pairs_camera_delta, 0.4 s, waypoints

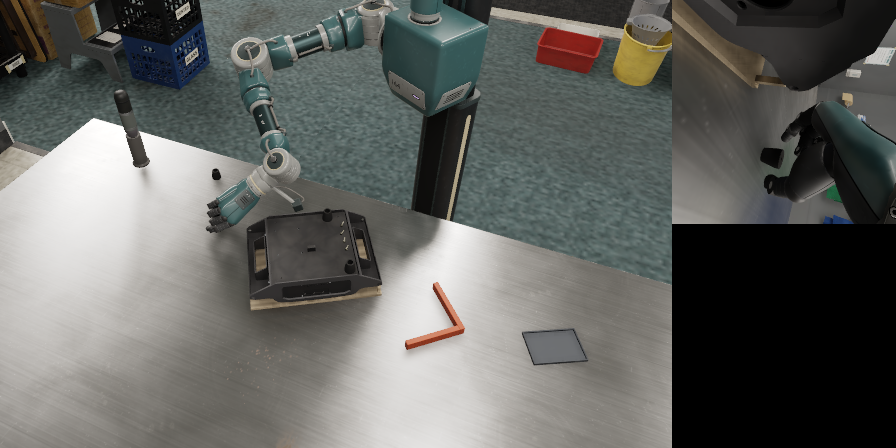R -296 -11 1396, -70 24 67, -39 66 -65, 30, tips 15 15 125, 15 77 125, 6 43 74, -10 40 64, -21 39 58. Base. Camera 1010, 1 -70 -71

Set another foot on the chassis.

position x=+0 y=+2 z=+3 rotation rx=+0.2 ry=-0.8 rz=+0.7 grip=-2 thumb thumb_x=+0 thumb_y=+2 thumb_z=+0 index index_x=+0 index_y=-1 index_z=+0 middle middle_x=+0 middle_y=+0 middle_z=+1 ring ring_x=+0 ring_y=+0 ring_z=+2 little little_x=+0 little_y=+0 little_z=+1 | base forward=+0 left=+0 turn_left=+0.0
